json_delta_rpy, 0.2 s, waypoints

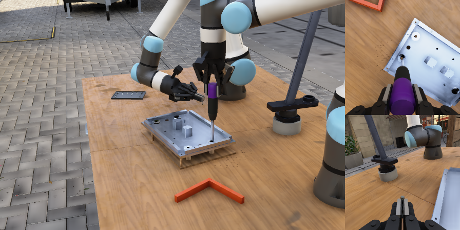R 287 -168 865, -70 68 -23, 72 68 -15, 2. L 314 89 985, 0 0 -100, 71 -71 0, 31. Camera 708 1236 1393, -21 -90 -38, -97 24 -4

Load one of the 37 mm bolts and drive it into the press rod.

{"right": {"position": {"x": -22.0, "y": 36.3, "z": 0.0}, "rotation": {"roll": 9.4, "pitch": 1.2, "yaw": 0.3}, "grip": 0.00}, "left": {"position": {"x": -0.1, "y": 0.1, "z": -3.1}, "rotation": {"roll": -0.2, "pitch": -0.2, "yaw": -0.5}, "grip": 0.00}}
